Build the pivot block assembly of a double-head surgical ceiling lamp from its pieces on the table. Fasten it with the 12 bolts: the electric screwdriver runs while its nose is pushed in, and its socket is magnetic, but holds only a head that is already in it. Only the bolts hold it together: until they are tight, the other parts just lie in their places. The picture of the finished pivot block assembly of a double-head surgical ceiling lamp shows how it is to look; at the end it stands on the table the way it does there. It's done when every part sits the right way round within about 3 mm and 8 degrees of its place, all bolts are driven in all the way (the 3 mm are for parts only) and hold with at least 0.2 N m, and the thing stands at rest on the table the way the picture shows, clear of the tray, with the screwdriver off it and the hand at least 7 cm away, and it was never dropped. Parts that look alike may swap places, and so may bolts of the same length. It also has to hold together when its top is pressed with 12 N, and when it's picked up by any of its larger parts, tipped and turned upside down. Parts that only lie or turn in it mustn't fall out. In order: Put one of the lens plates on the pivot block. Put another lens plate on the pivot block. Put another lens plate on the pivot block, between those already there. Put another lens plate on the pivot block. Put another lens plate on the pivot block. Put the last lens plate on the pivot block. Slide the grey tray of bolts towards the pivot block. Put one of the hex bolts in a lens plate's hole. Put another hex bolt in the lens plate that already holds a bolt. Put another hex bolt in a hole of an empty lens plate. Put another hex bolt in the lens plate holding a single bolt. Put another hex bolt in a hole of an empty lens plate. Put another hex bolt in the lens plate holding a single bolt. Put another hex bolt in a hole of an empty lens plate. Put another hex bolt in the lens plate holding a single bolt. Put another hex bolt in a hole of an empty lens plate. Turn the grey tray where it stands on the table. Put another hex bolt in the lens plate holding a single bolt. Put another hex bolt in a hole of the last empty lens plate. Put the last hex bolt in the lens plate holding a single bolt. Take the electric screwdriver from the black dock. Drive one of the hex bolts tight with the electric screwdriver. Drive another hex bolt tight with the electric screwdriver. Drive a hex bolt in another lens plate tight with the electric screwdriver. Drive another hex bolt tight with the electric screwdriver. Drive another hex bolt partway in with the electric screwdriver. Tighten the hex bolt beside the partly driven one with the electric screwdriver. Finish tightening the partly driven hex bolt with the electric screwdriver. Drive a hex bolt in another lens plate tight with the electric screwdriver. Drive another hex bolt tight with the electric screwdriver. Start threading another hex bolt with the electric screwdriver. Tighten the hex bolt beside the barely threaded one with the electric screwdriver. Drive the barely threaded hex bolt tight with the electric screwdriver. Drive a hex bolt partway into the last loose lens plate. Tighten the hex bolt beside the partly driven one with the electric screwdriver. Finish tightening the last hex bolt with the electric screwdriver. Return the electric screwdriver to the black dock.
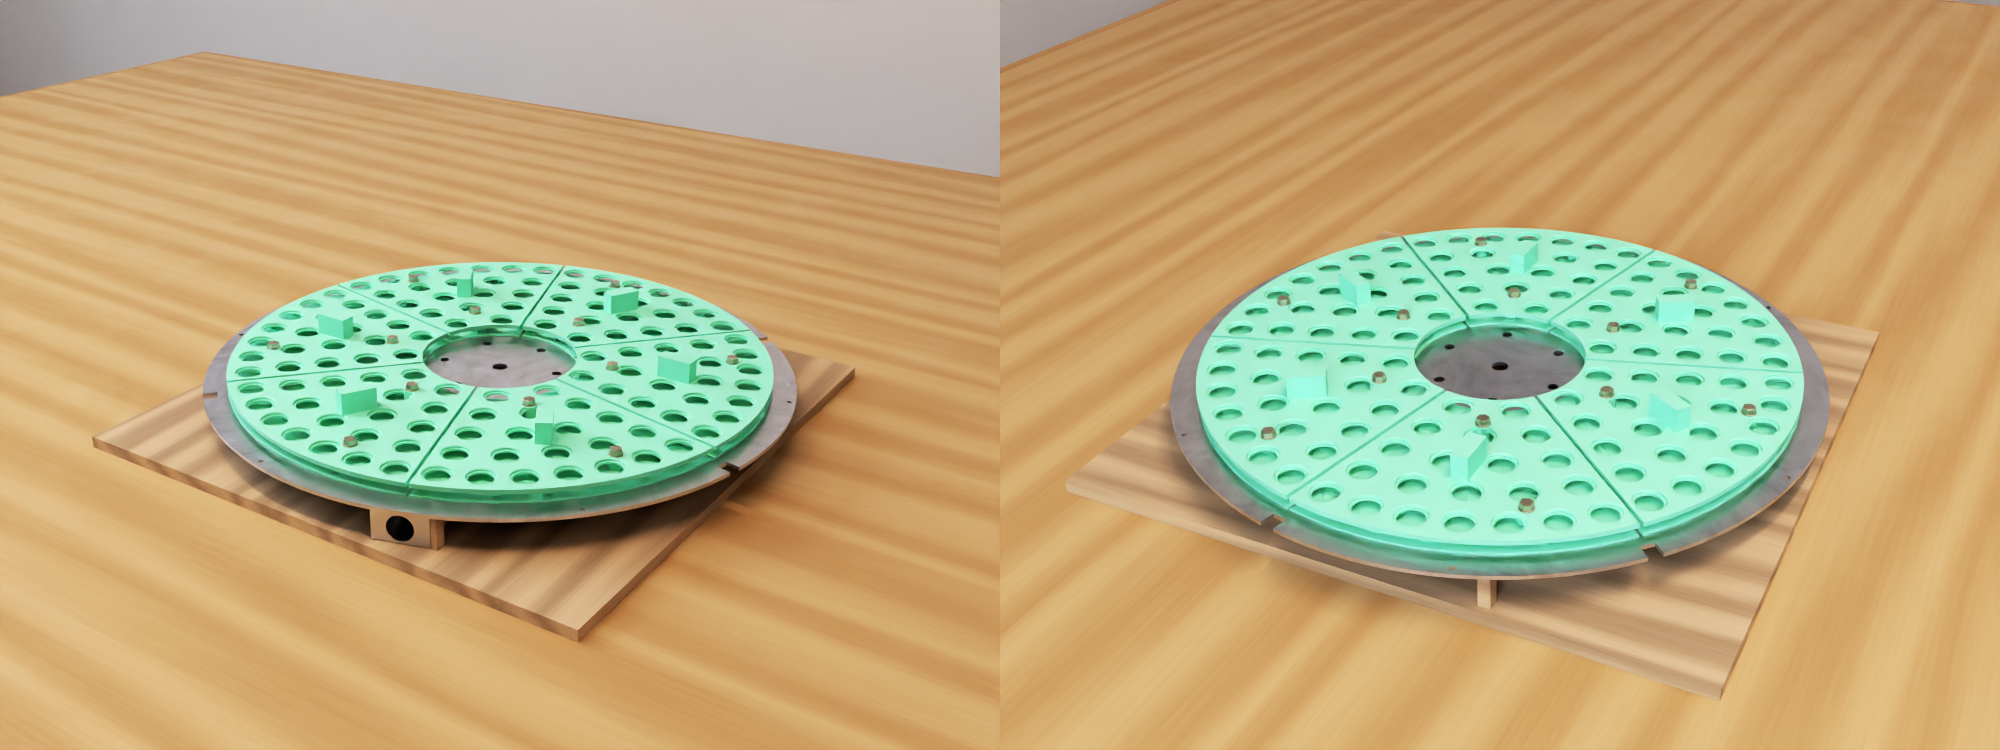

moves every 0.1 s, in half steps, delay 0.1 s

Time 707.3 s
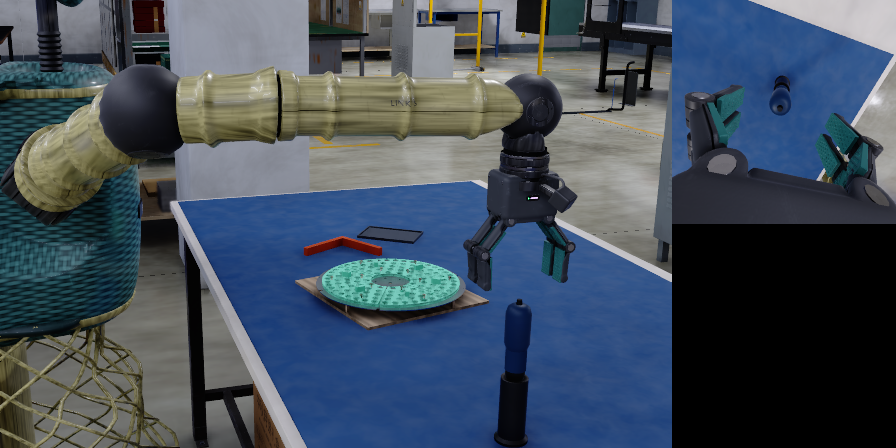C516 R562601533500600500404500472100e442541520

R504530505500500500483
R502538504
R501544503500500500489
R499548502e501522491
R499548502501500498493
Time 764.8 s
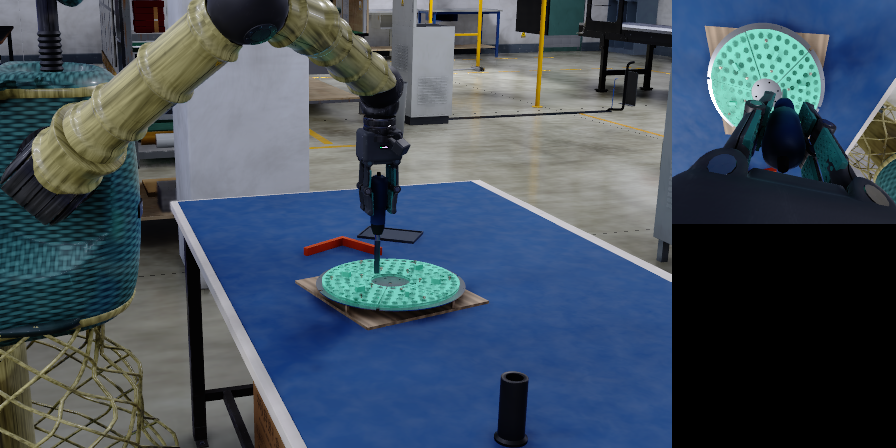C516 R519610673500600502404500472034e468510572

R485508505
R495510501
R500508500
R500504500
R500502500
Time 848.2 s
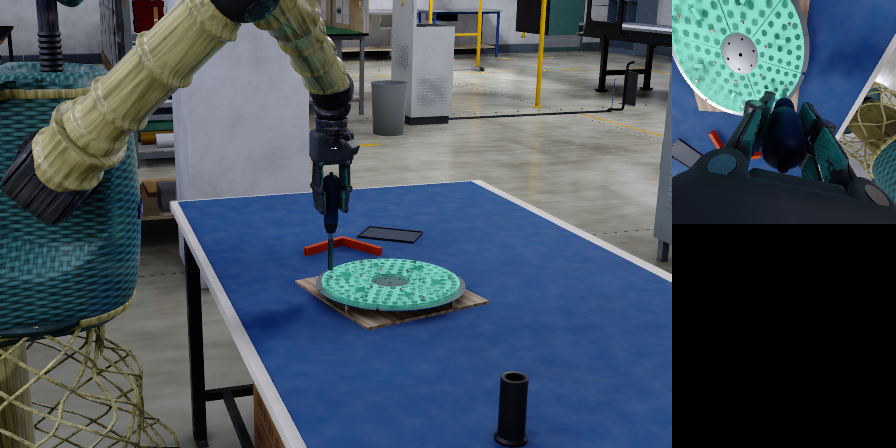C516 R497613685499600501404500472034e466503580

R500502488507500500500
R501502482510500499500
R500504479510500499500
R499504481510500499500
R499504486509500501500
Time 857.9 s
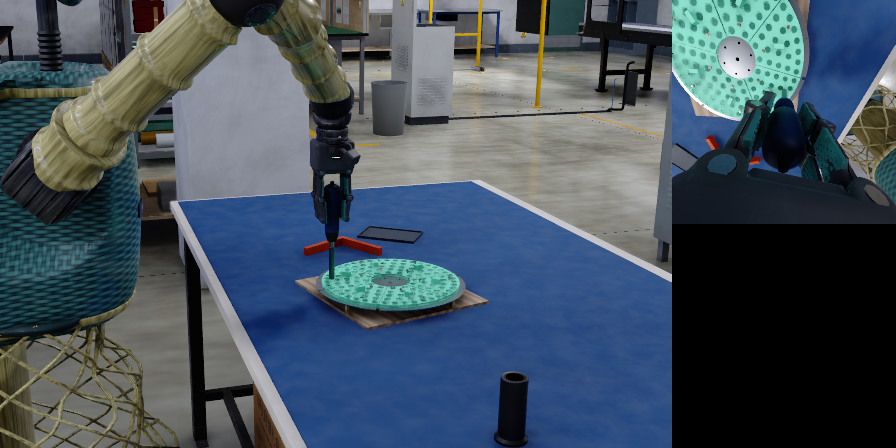C516 R497616682500600502404500472034e467505578

hold
R499496502
R497494501
R498494499
hold
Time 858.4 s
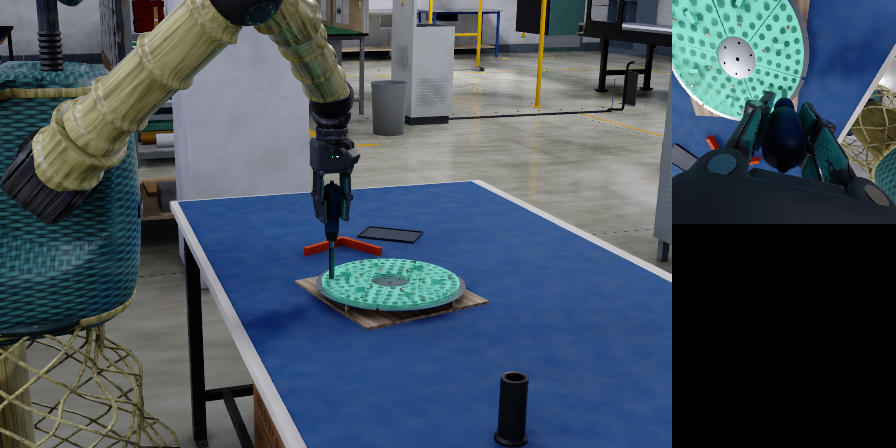C516 R497616682500600502404501472034e466504578

R500492500
R502494501
R501494503
hold
hold
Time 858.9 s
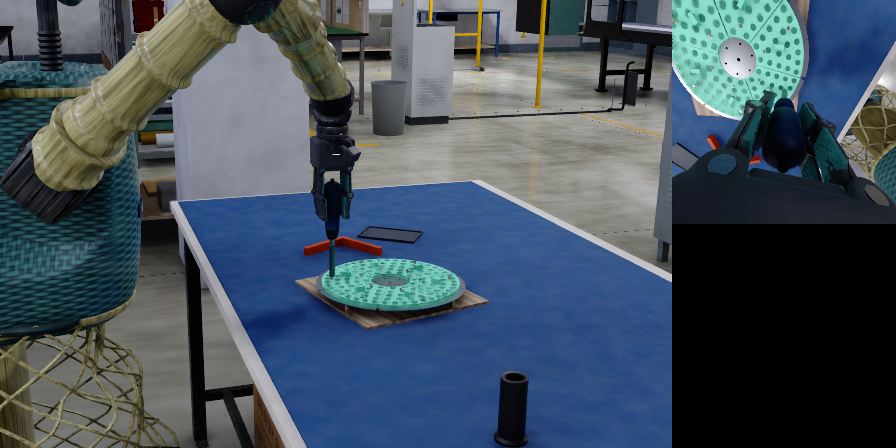C516 R498615682500600502404500472034e466504578

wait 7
R498496499
R498492499
R499490502
R502488504e501504498
R510484506
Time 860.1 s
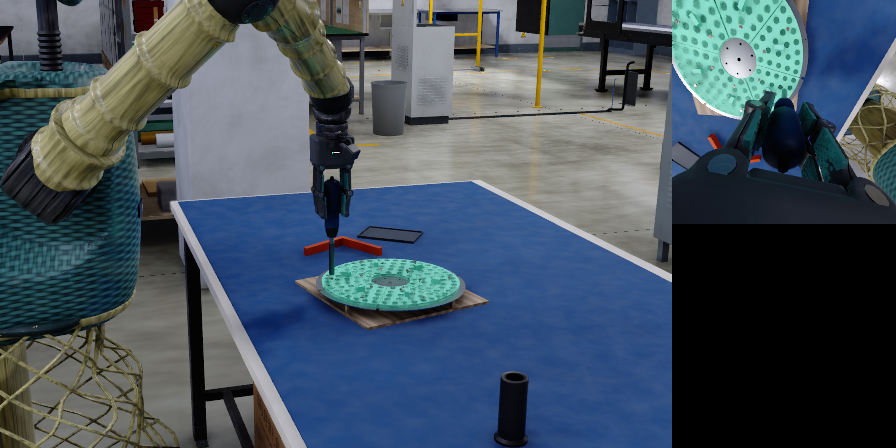C516 R498614682500600502404500472034e466504578

R521482508
R531480514
R539484516
R539488516
R538494515
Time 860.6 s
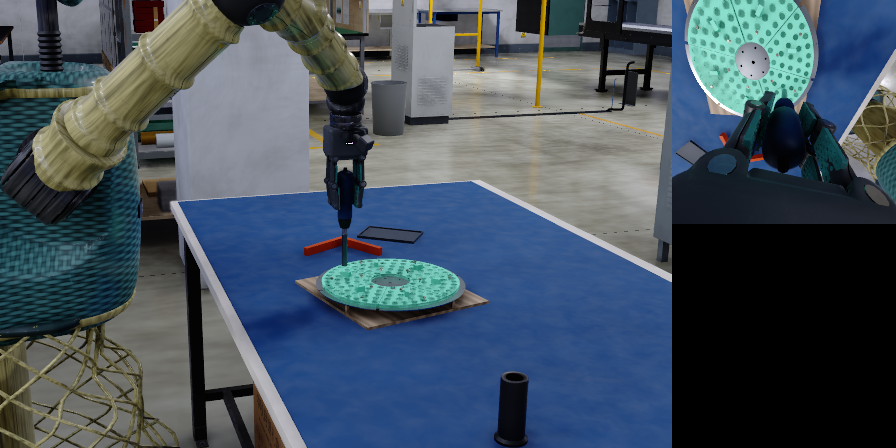C516 R506610686499600502404500472034e468505581

R533500515e516512516
R528506512
R517510507
R507508504
R500506500
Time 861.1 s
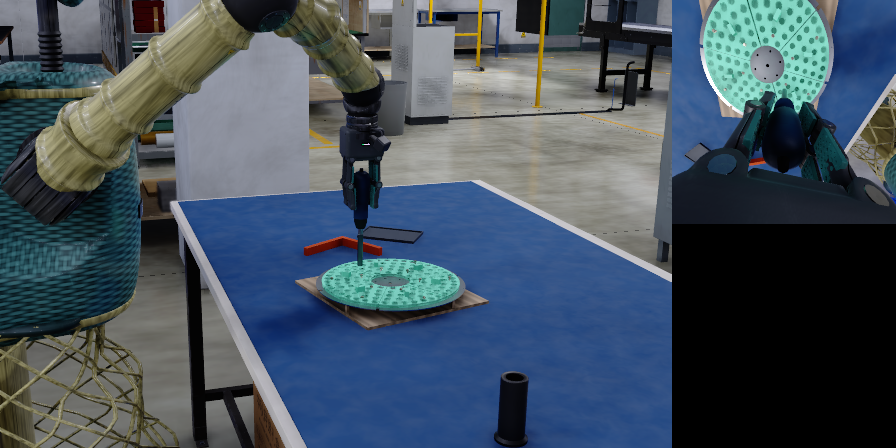C516 R512612688500600502404500472034e471507584

R498506499
R500504500
hold
R499498502
hold
hold
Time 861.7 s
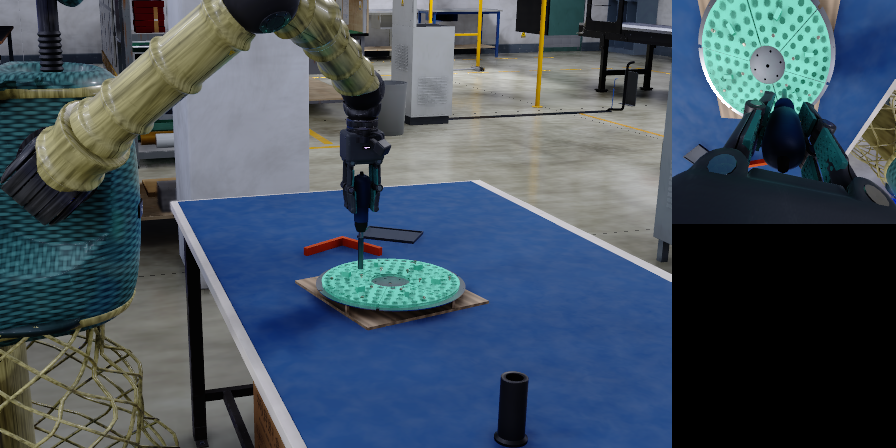C516 R512613688500600502404500472034e472507585

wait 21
R499500495501500498500
R497502489504500498500
R496502484507500495500
R496504479507500495500
R494504483507500495500
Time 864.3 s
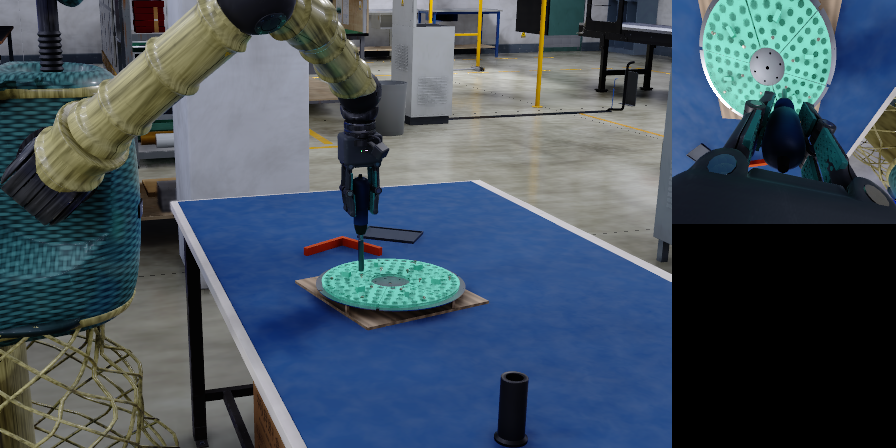C516 R512614685503600506404504472034e470508579

R496504486506500497500
R497504494
R499502497
R500500500
hold
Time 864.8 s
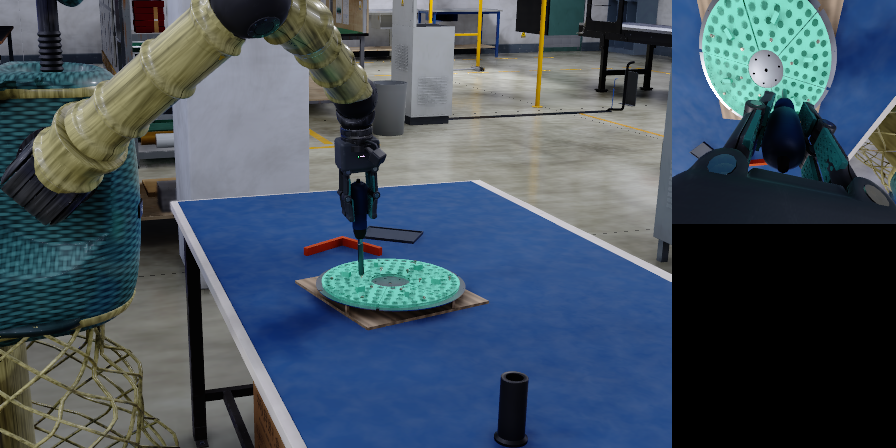C516 R511615683504600509404507472034e469508576

R498500499
R498500499
R498500499
R498500499
hold
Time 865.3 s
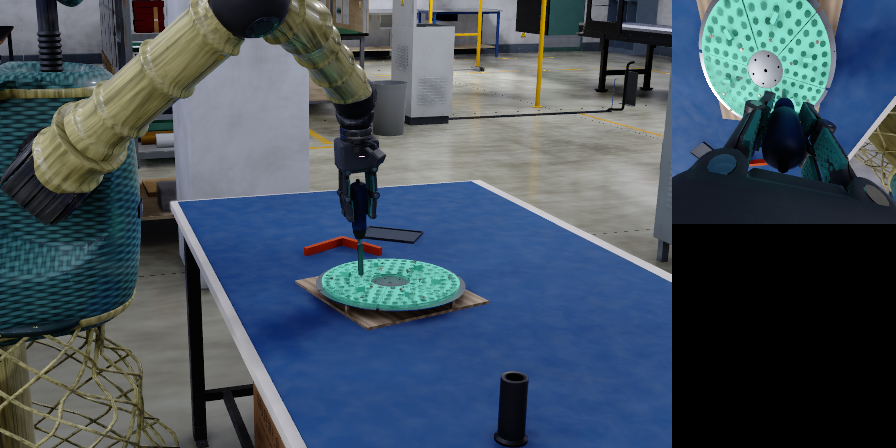C516 R511615682504599509404507472034e468508575

R501500503497500501500
R503500506496500502500e511504513
R506500510494500503500
R506500510493500505500
R505498512493500505500
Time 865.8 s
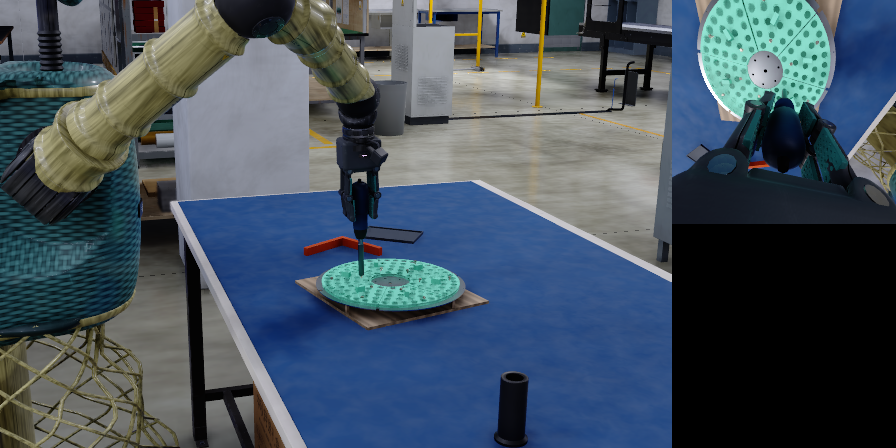C516 R512616684502600505404503472034e471509579

R504498509495500504500
R505498507496500502500
hold
R501498503499500502500
hold
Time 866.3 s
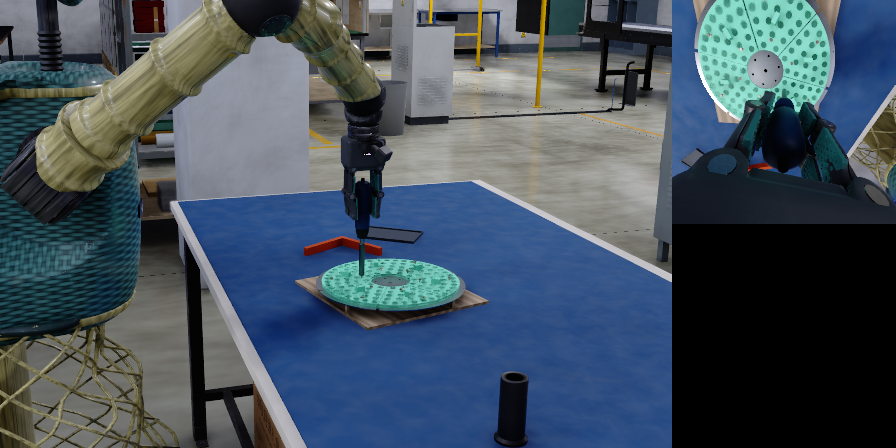C516 R513616686500600502404500472034e472508583

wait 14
R500500500
R502502501
hold
hold
R499502502
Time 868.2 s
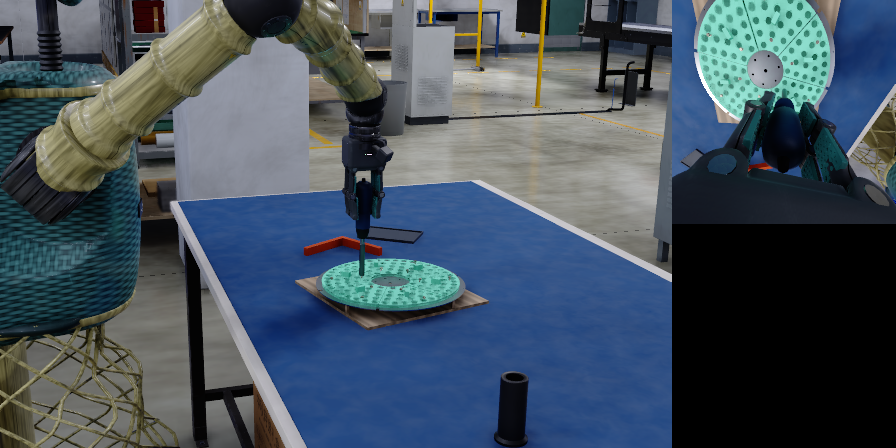C516 R513616686499600501404499472034e472509583

R498502503
R500502504
R501504503
R500508500
hold
